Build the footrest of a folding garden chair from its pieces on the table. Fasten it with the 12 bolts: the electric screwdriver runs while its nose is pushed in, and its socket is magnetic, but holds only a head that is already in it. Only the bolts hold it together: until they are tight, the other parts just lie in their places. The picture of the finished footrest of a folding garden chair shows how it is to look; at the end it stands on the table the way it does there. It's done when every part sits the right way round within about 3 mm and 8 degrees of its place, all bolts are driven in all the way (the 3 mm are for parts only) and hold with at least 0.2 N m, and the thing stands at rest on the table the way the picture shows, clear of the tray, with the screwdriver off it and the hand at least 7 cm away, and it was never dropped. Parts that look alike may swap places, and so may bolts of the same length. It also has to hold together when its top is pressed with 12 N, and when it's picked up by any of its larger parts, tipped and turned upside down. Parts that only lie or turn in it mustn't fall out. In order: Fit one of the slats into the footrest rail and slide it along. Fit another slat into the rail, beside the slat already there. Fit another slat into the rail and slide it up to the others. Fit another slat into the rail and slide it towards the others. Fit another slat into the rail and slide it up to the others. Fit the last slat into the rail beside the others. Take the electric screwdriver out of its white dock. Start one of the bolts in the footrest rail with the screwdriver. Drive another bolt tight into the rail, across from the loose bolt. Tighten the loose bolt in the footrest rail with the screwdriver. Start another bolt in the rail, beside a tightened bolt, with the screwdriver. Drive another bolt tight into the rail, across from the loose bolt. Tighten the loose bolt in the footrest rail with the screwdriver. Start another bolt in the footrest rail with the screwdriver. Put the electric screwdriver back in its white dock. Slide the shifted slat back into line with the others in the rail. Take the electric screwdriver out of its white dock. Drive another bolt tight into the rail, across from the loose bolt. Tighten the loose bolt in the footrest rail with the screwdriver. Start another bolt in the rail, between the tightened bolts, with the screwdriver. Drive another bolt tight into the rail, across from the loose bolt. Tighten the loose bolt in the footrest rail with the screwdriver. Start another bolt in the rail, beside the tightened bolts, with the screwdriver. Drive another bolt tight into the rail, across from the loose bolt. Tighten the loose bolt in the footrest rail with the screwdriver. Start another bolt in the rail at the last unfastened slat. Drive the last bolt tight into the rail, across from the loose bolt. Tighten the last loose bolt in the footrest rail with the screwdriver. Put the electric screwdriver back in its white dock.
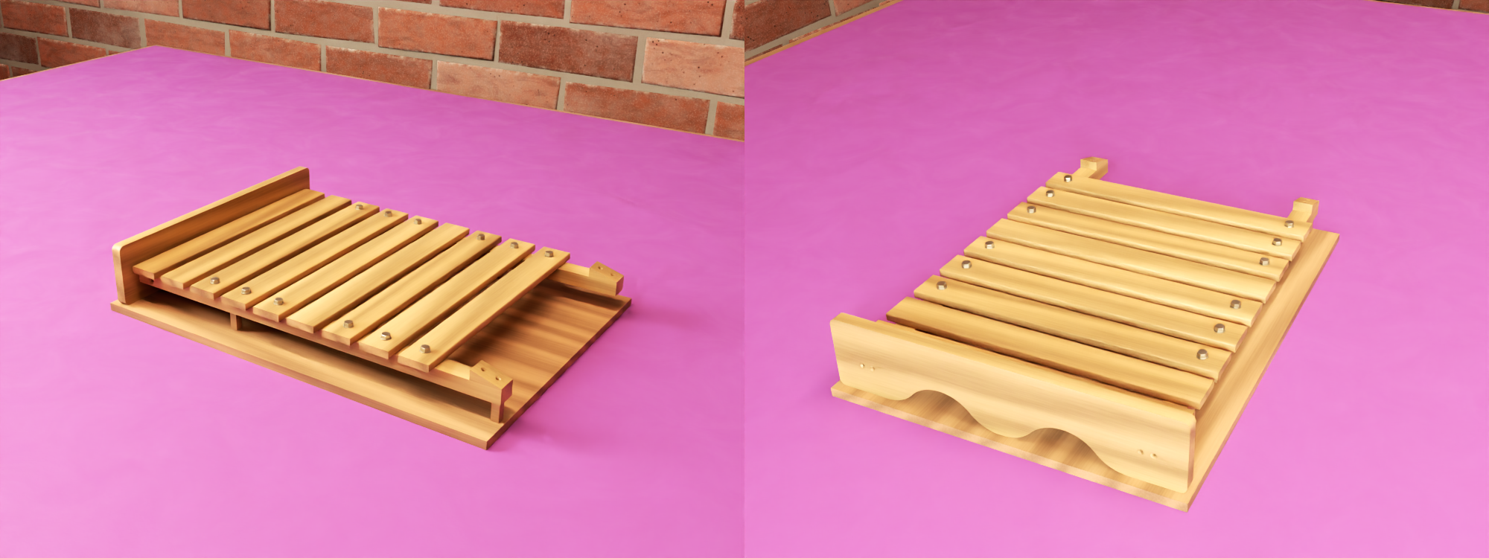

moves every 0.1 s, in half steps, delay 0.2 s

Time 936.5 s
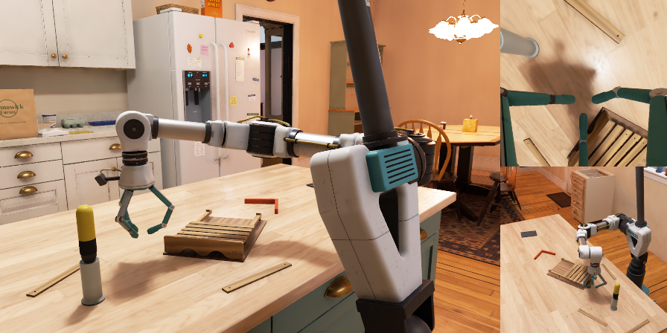C511 R429590479500600499523501597032t500477667i519511667m480511668e509530519

R609506477500458500500t500499500i501501500
R621506472499454498500
R625504471500452497500t500499500i501501500m499501500
R624502472500450497500
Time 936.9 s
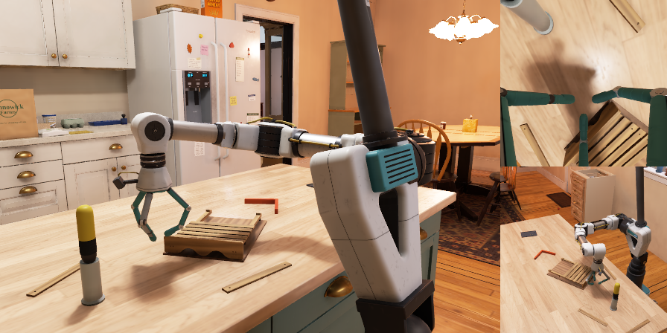C511 R444592477499600500504500600035t500476667i521512667m480512668e518532529

R622502473500448497500
R622502473500448497500
R625504474500450497500
R625506474500450497500
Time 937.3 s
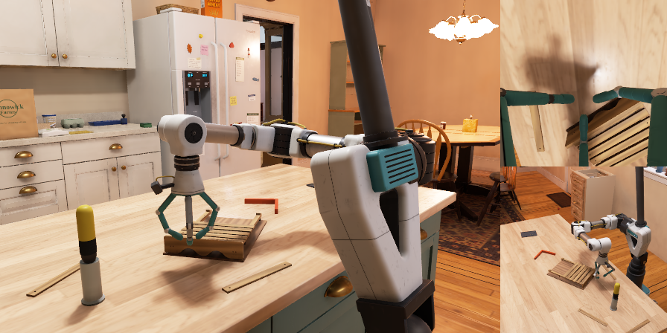C511 R463592473499600500479500598037t500475668i521512667m479513668e525533535

R618516477500454497500
R604528479500460497500
R589542481499468498500
R575552483499476498500
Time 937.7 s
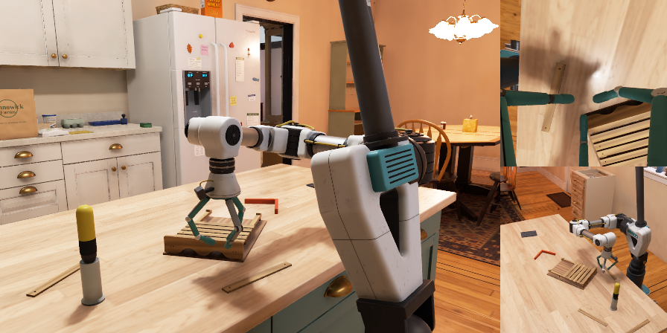C511 R483594469499600500451500587037t500475668i521512667m479513668e533535541

R559554483499484498500
R544546486500490497500
R528532489500494497500
R513516494
